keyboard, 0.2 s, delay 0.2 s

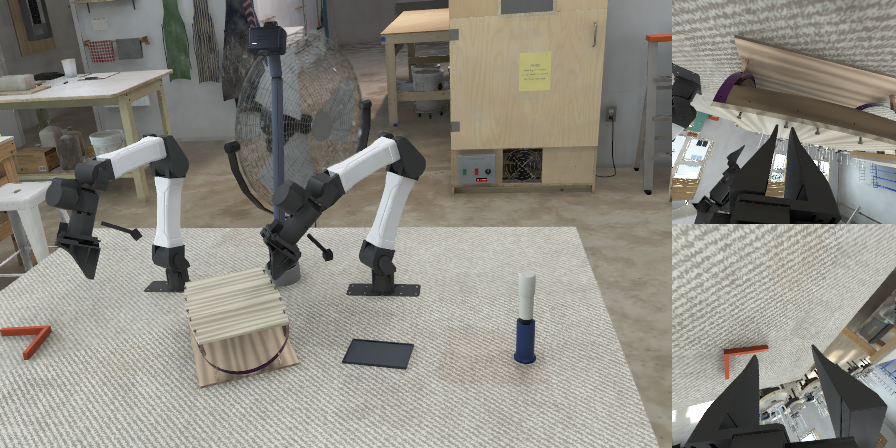R -654 666 1452, -22 85 -47, 43 -35 -83, 69. L -208 717 1483, -71 69 -17, 28 4 -96, 16. Camera 852, -3 37 93, 100 8 0

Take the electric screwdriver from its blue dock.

L> d10 r2 s29 k1 q6 j1 z15
